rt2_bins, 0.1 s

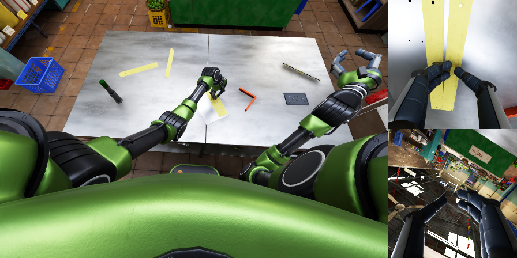R 529 -518 1212, 98 -18 -2, 14 81 -56, 19, tips 0 -19 146, 12 17 147, -12 17 147. L 635 -119 787, 0 0 -100, 45 -89 0, 4, tips 0 11 146, 12 -9 147, -12 -11 147. Base. Camera 89 1 1559, 36 2 -93, 6 -100 0

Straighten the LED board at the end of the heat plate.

0 128 128 128 128 128 128 216 128 128 128 128 128 128 128 128 128 127 129 129 128 128 128 255 128 128 128 128 128 128 128 128 128 128 128 128
